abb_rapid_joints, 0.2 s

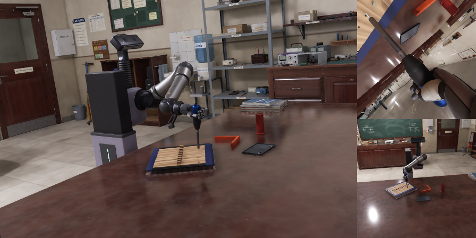R joints -15 127 43 108 -33 79 -27, -190 -658 193, -59 -80 -13, 81 -59 -4, 0, tips 12 49 97, 17 40 99, 4 31 100, -9 39 96. Torso joints 603. Base. Camera -1496 -1586 526, 76 61 -20, 60 -79 -11
MoveAbsJ [-15.3,126.8,42.9,108.4,-33.0,79.0,-26.7], vmax, fine, tool0;
g_MoveTo 0.0;
Set_thumb [11.8,49.2,97.3];
Set_index [17.5,39.9,99.1];
Set_middle [4.3,30.7,99.6];
Set_ring [-8.9,39.2,95.6];
Set_torso [602.8];
Set_base [0.0,0.0,0.0];

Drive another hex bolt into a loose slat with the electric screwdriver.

MoveAbsJ [-15.3,126.8,42.8,108.4,-33.1,79.1,-26.5], vmax, fine, tool0;
Set_thumb [21.8,63.2,90.2];
Set_index [17.2,39.2,100.5];
Set_middle [4.4,27.6,98.2];
Set_ring [-8.8,38.0,96.1];
Set_base [-0.1,0.0,0.0];
